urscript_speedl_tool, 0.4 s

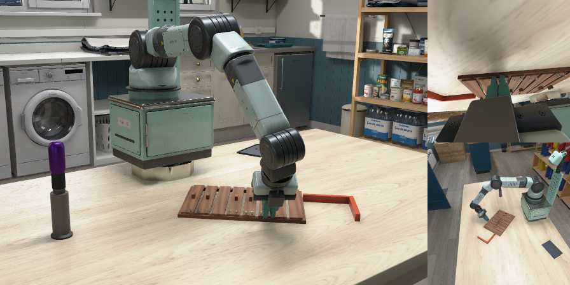R 136 450 1170, -3 82 57, -100 0 -7, 6. Camera 1243, 0 24 97, 100 -1 0

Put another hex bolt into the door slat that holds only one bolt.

speedl(in_tool([0.007, 0.000, 0.008, 0.00, 0.00, 0.00]), a=5)
rq_move(255)
